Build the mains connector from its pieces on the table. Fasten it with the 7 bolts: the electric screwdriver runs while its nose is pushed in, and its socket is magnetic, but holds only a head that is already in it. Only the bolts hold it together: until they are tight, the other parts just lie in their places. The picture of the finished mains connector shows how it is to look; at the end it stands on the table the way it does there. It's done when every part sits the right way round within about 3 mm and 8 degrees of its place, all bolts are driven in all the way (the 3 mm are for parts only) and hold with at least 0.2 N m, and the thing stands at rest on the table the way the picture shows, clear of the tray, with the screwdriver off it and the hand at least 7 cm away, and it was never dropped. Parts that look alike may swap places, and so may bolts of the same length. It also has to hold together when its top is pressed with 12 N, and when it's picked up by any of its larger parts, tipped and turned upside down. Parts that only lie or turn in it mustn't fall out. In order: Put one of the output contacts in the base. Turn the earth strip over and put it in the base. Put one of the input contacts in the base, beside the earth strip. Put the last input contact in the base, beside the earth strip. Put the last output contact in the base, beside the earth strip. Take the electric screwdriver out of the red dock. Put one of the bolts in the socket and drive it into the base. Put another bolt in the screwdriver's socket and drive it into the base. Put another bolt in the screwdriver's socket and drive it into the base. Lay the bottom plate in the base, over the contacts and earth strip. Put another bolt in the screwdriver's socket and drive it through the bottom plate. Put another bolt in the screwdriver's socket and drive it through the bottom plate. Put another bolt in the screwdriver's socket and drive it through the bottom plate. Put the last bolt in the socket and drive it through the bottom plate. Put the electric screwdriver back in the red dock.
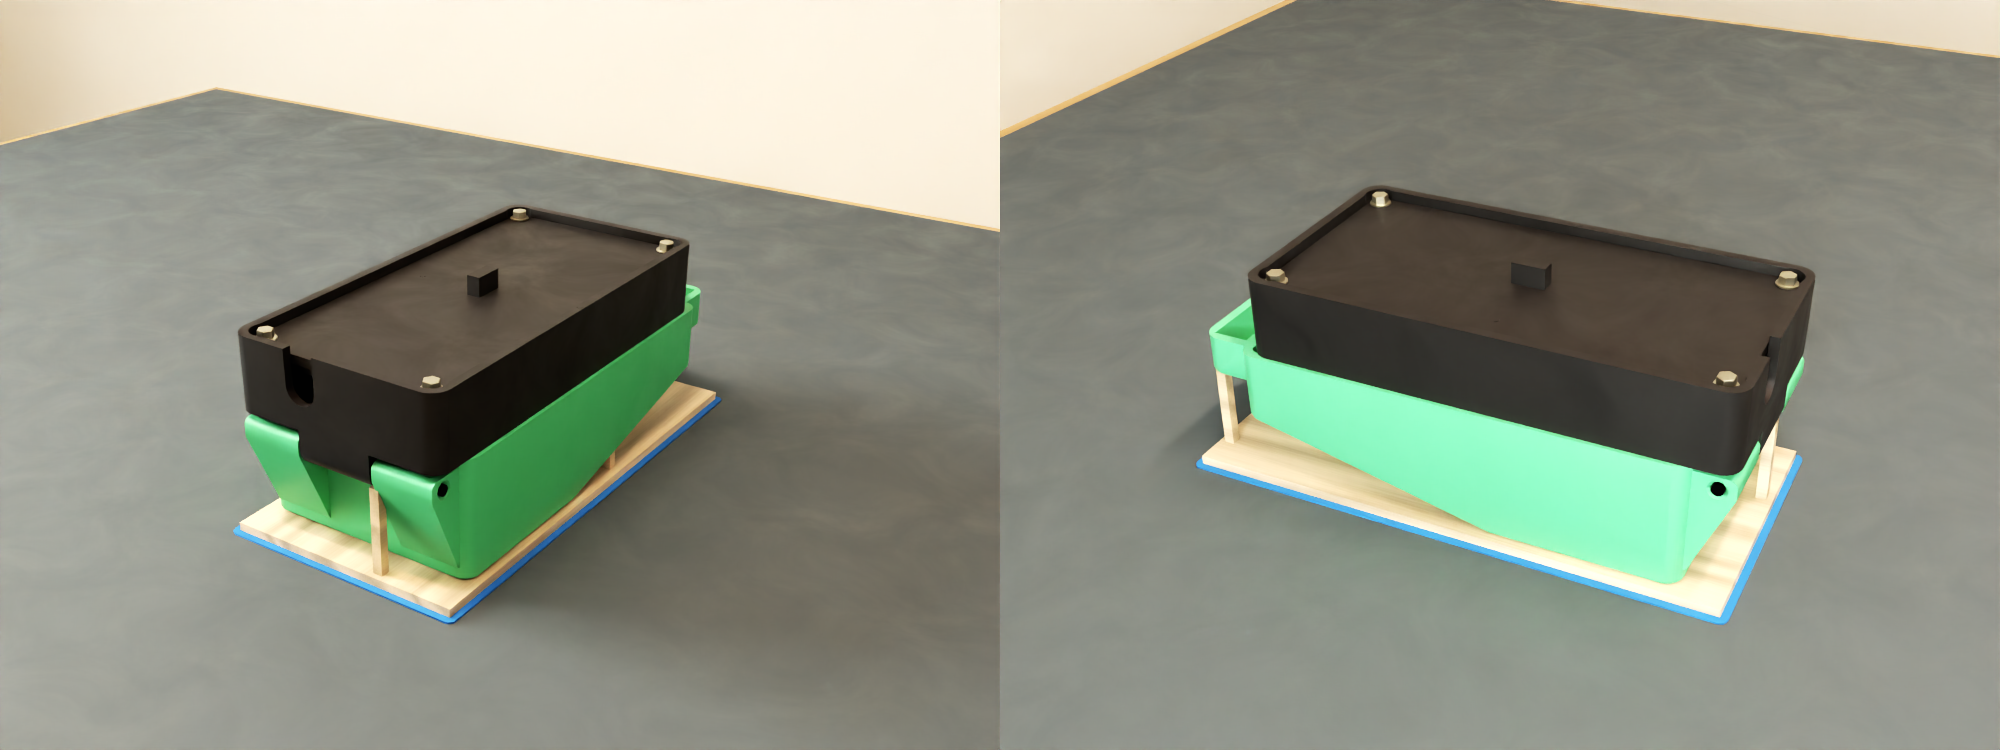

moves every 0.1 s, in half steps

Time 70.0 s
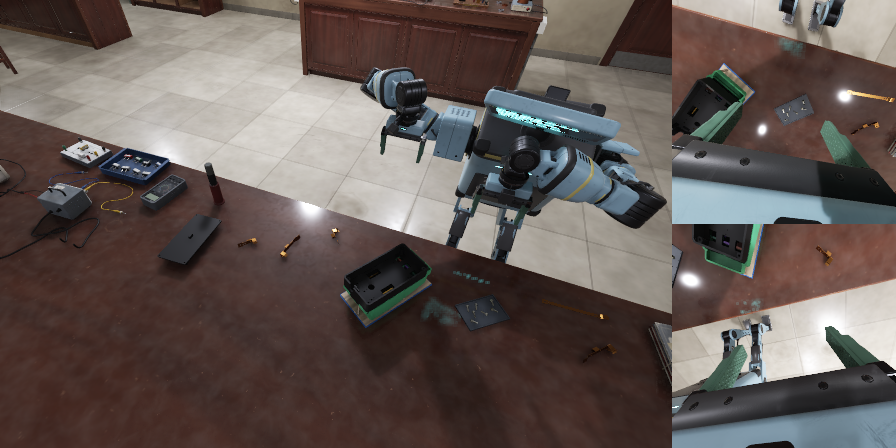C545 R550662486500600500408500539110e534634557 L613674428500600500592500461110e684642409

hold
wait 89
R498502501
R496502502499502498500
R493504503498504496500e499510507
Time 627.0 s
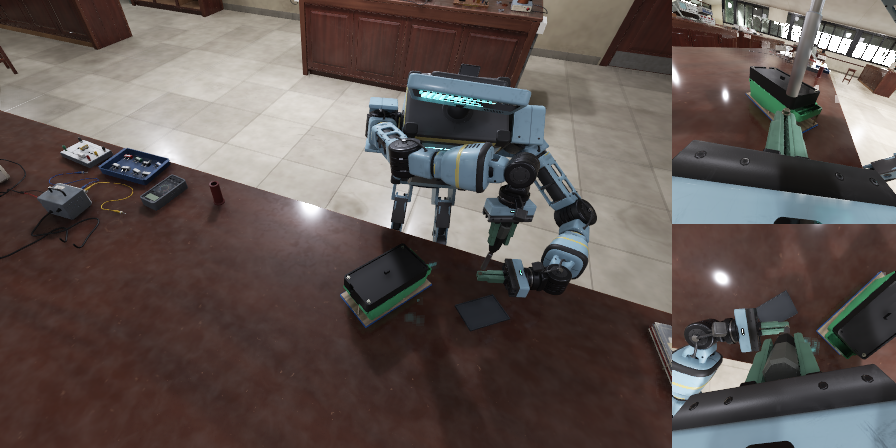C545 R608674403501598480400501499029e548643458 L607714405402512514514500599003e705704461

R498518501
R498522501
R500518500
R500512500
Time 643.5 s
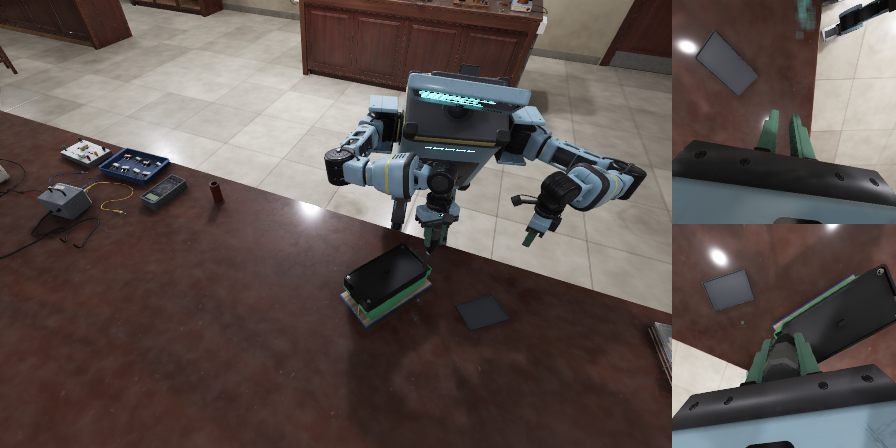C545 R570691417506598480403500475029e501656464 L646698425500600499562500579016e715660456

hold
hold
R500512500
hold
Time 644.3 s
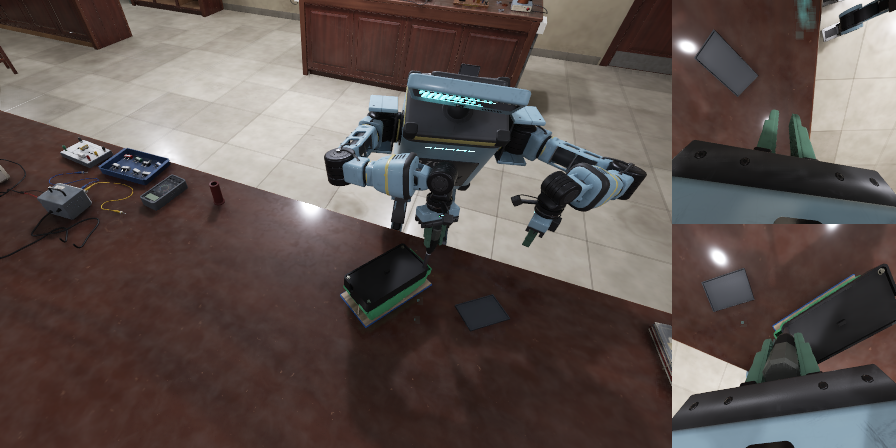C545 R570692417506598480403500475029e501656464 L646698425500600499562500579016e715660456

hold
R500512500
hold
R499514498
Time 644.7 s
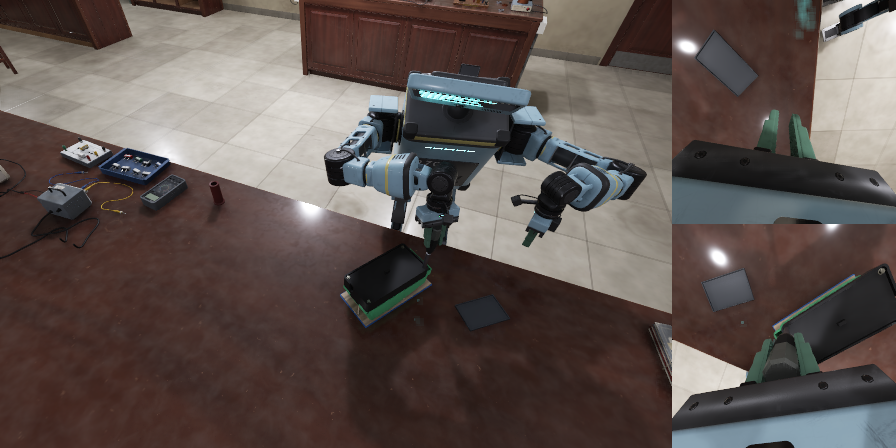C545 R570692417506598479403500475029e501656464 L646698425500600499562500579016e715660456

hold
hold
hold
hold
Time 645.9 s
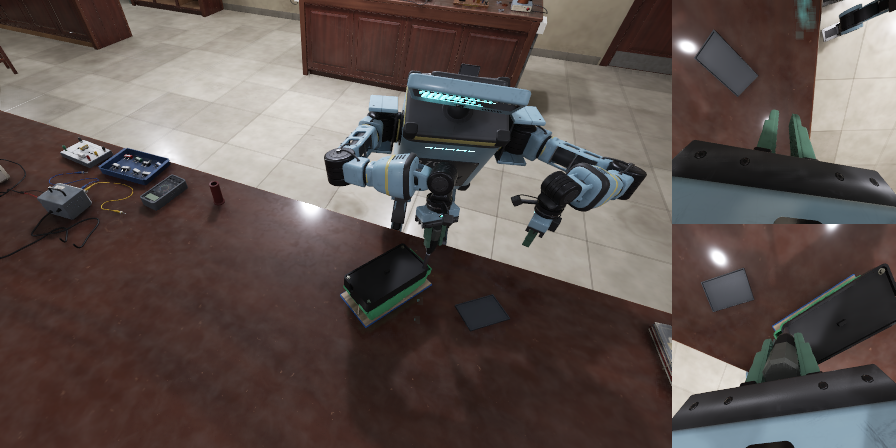C545 R570692417505598479403500475029e501656464 L646698425500600499562500579016e715660456

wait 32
R499512498
R499510498
R500506500
R500500500
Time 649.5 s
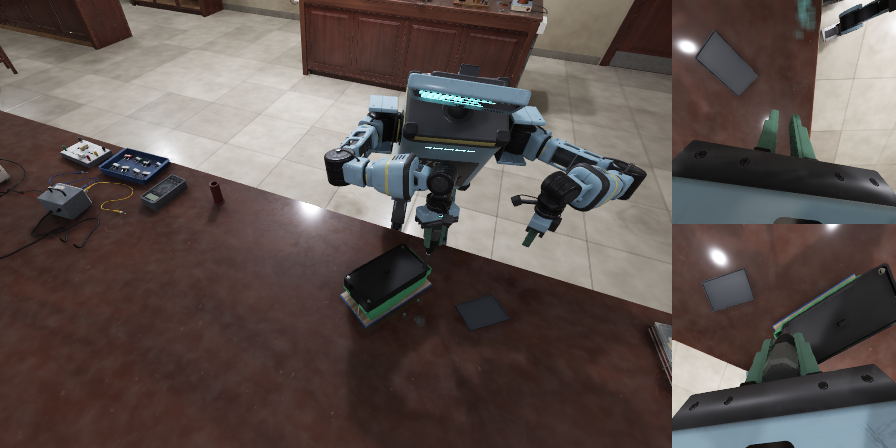C545 R570692417506598480403500475029e501656464 L646698425500600499562500579016e715660456

R500492500
R500478500
R498458501
R500442500
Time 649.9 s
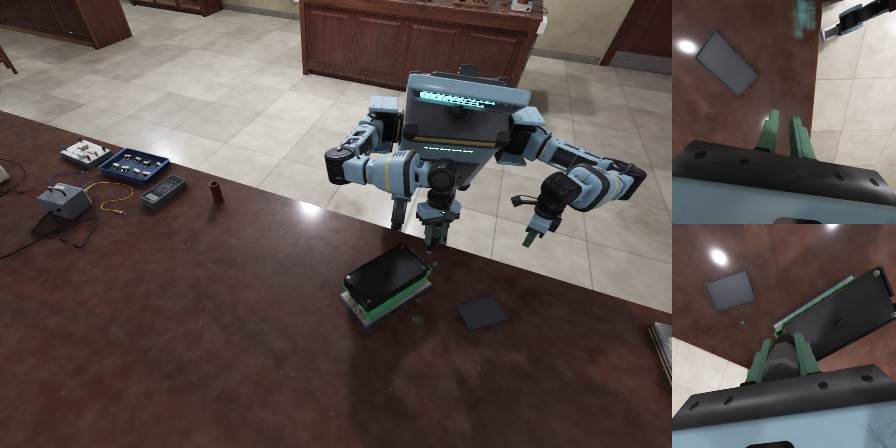C545 R570687417506598480403500475029e502654464 L646698424500600500562500579016e715660456

R502442499
R502454499 L500502500
R500468500
R500484500
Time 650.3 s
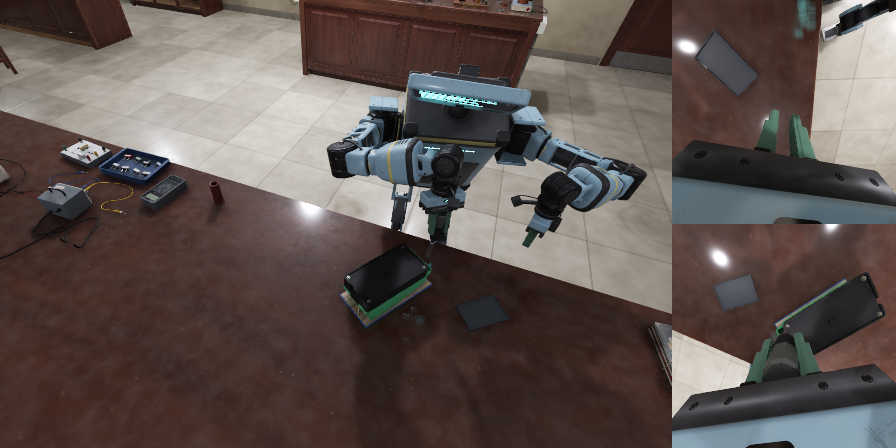C545 R570678416505598480403500475029e504649464 L646698424500600499562500579016e715660456

hold
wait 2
B500499499
B499496492
R498498501 B498489480
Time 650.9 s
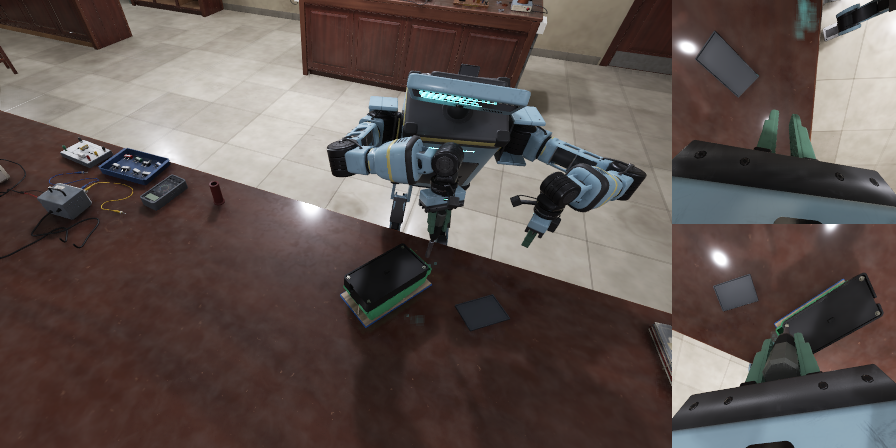C545 R568677417505598480403500476029e502648465 L645698424500600500562500578016e713660455

B497480466
B496474455
B495470449
B495470448
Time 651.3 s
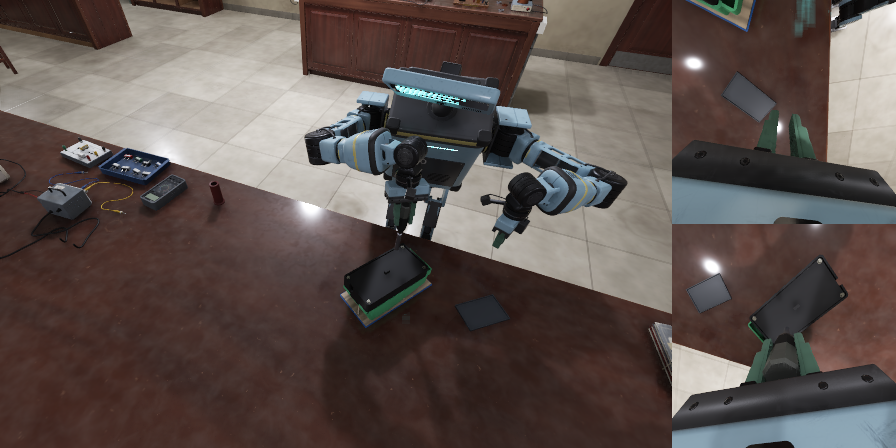C545 R542677426503598479401500489029e483648482 L619698423500600500572500570016e691660445

B495472452
B496477459
B497484471
B499492485
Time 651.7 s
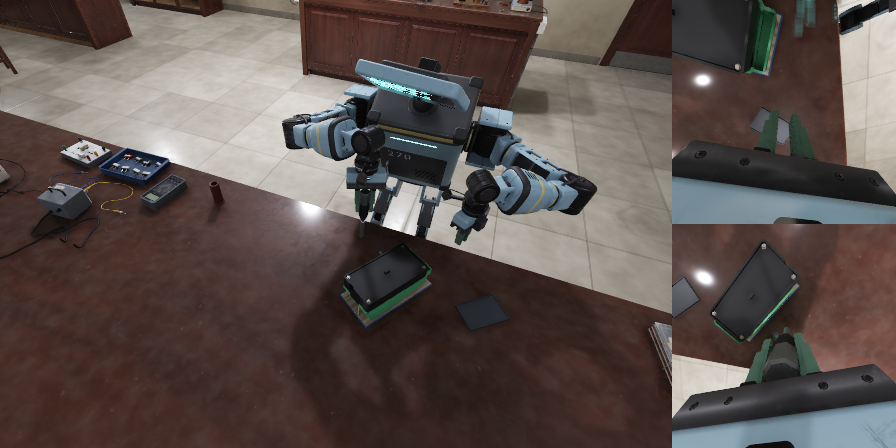C545 R517677438501598479400501501029e466648501 L593698426500600499580500560016e667660438

B500496492
R506498498501500502500 B501492486
B502484473
B503476461
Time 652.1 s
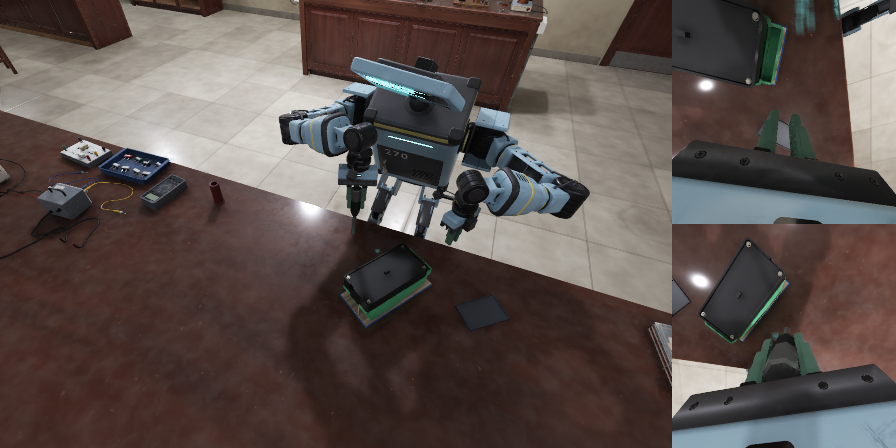C545 R512676441498598479400499504029e460648507 L587698426499600500582501558016e658660436

B503471453
B503469449
B503470450
R503498501 B502473456
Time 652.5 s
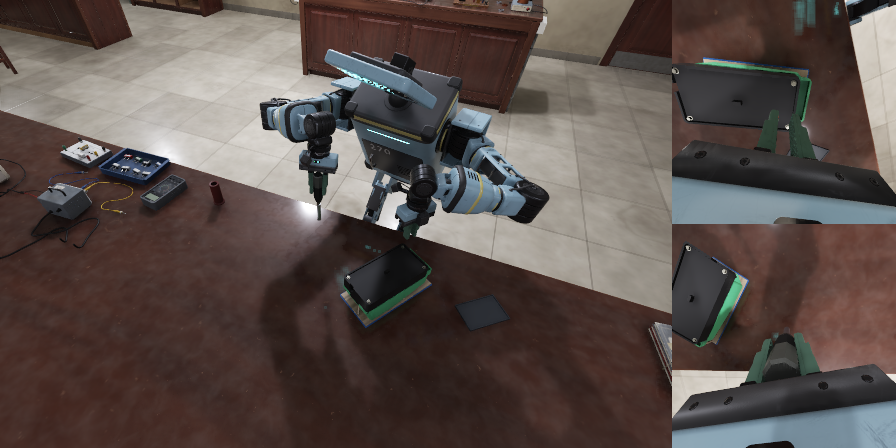C545 R480676459496598479402500520029e442648531 L552698432500600500590500543016e627660430

B502479466
B501487479
B500495492
hold
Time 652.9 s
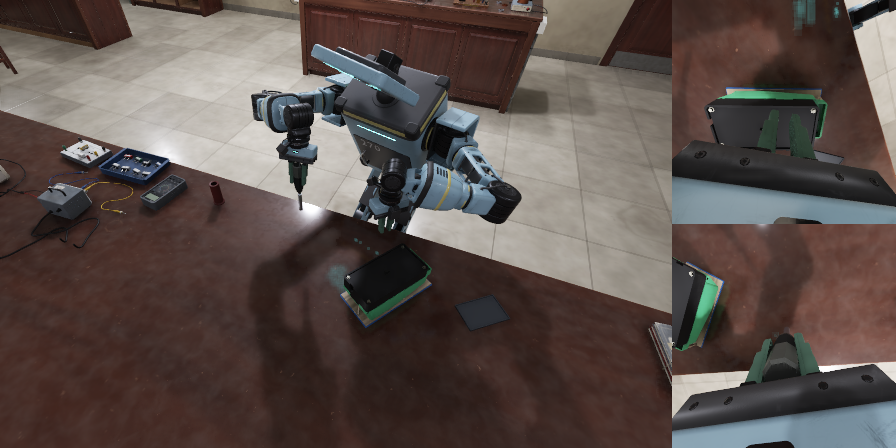C545 R466677469495598480404500527029e434648543 L537698437500600499593500537016e612660429

hold
hold
hold
hold
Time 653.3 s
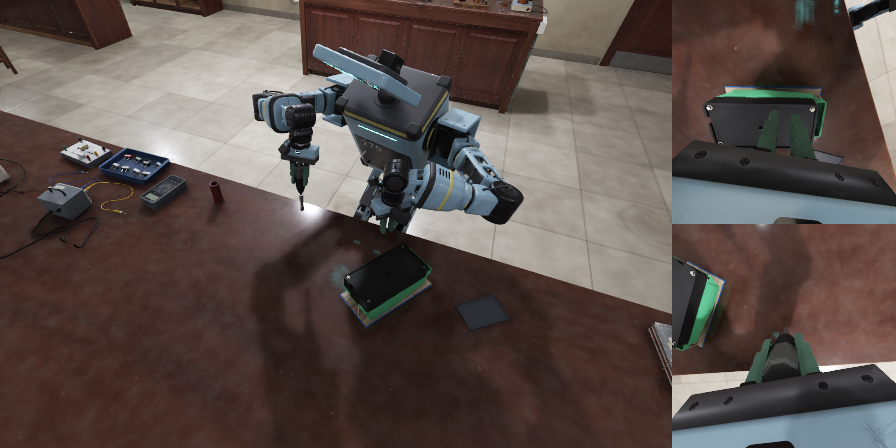C545 R467677468494598480404500527029e434648543 L538698437500600500593500537016e612660429

hold
hold
hold
hold
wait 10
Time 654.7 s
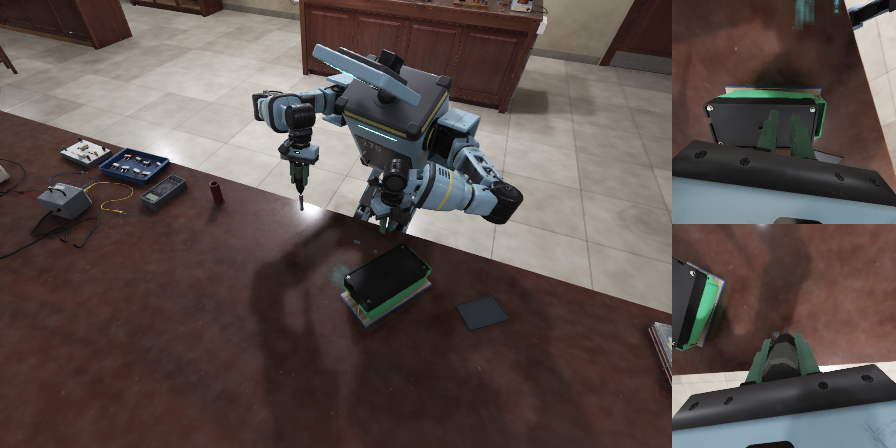C545 R467677468494598480404500527029e434648543 L538698437500600500593500537016e612660429

R488500507500504500500 L500490500
R472500516500508500500 L500476500
R448504531502516499500 L498456501
R426506546502524499500 L498438501e495454504
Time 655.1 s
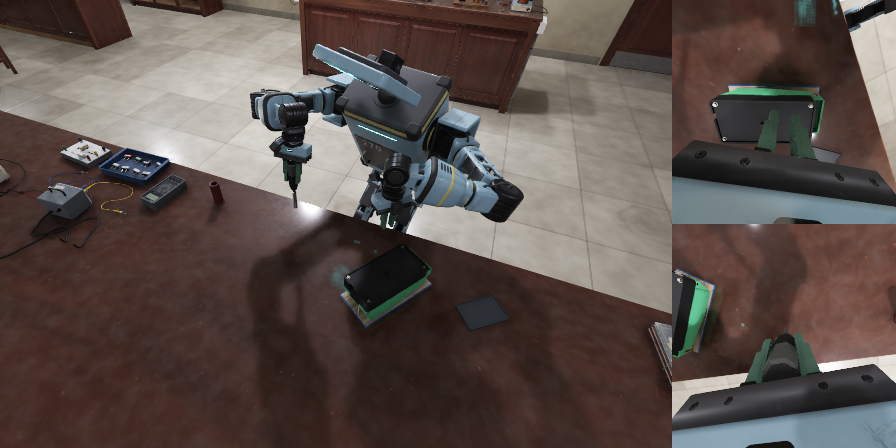C545 R459678473493598481407500536029e431649547 L537691437500600500593500537016e612658429

R414508553501528497500e462510564 L500424500e499430509
R410508553501530497500 L500416500e498424512
R410516555504530498500 L501420502e495434515
R411500551500528500500 L498416501e495430519
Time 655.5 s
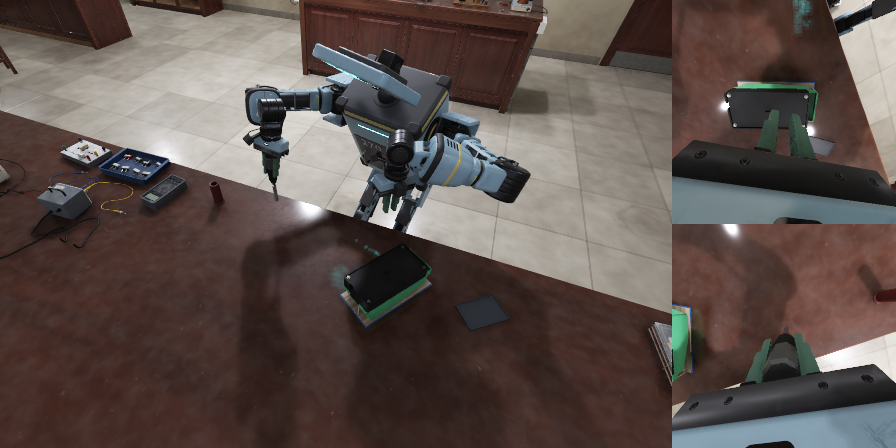C545 R440680485490598484417501555029e424652561 L537674437500600500593500537016e611643432

R410510555502528499500 L500440500
R410504553503530501500 L498456501
R410508553503530501500e487502557 L500478500
R411506552501530502500
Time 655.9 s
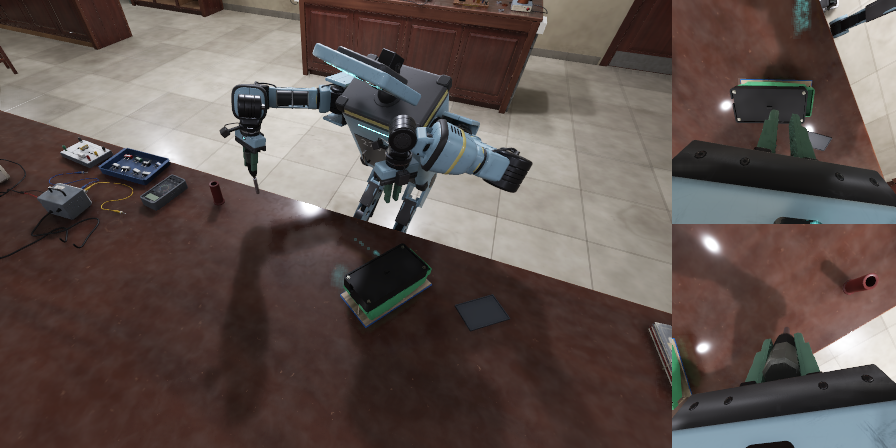C545 R420681497487598487431500572029e420654574 L537665437500600499593501537016e610636434

R412506550500528500500
R415512546502528499500
R413506545501528502500
R412506550499528503500
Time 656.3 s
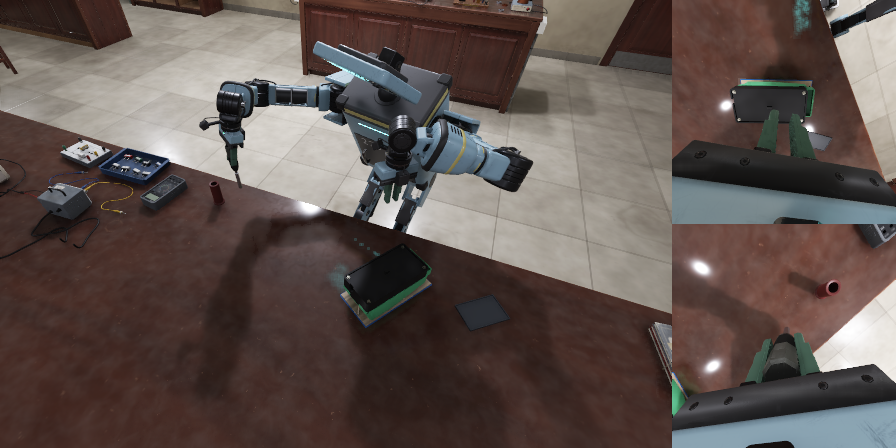C545 R401684507484598491448500586029e419655583 L537666437500600500593500537016e610635434

R411504552499530503500
R413504552499530503500
R413506552499528503500
R413508552499528503500
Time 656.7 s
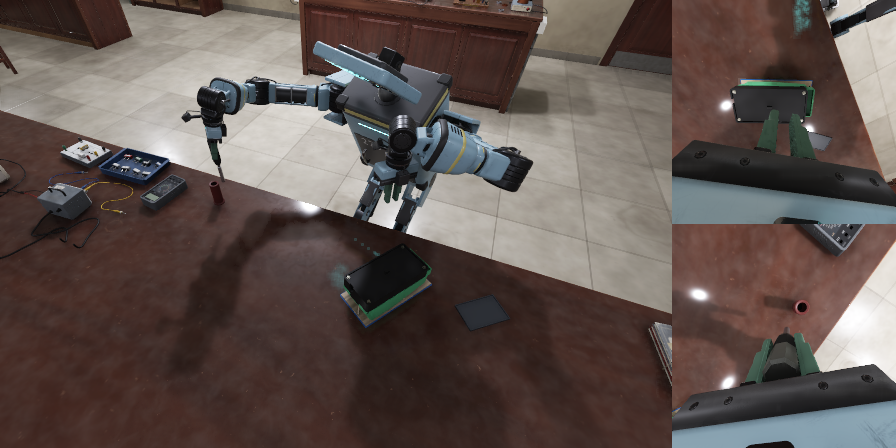C545 R381685519481598494468500595029e418656590 L537666437500600500593500537016e610635434

R426512546499526503500
R444516537499520503500
R466516523499512503500
R486514508
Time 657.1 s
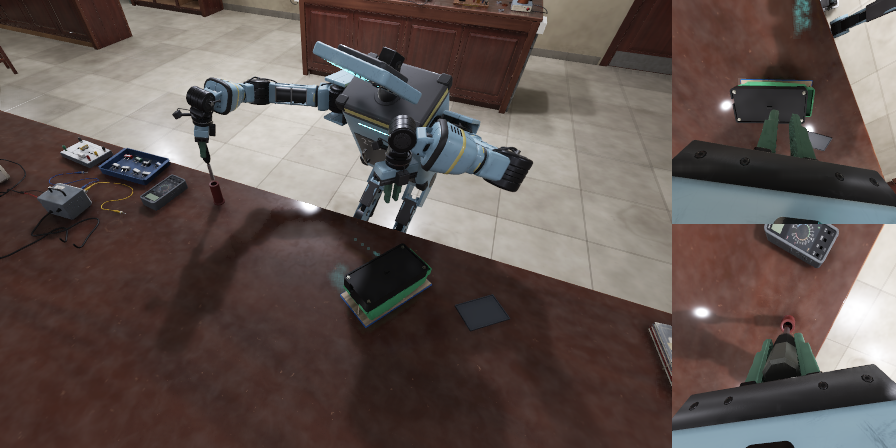C545 R371689526480598496481500598029e418658593 L537666437500600500593500537016e610635434

R496508502
hold
hold
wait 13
R501502502
